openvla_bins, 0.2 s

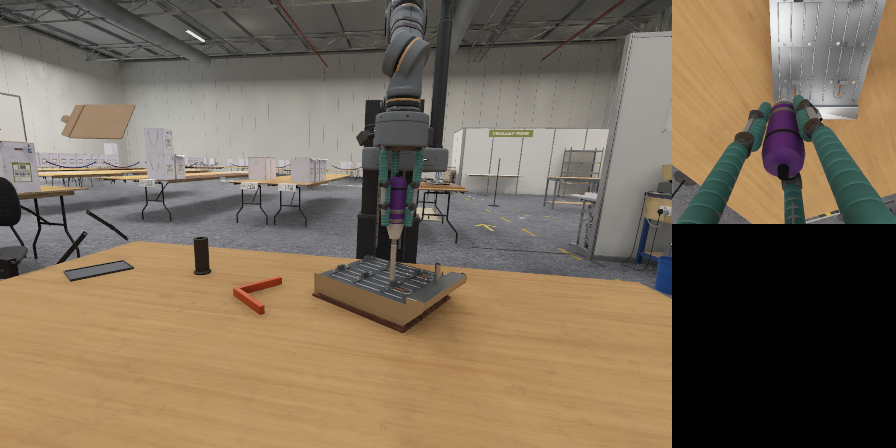R 120 -12 642, -3 98 19, -1 -19 98, 36. Base. Camera 1086, 2 -98 -19

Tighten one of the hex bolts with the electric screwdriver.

127 131 138 121 127 132 1 128 128 128
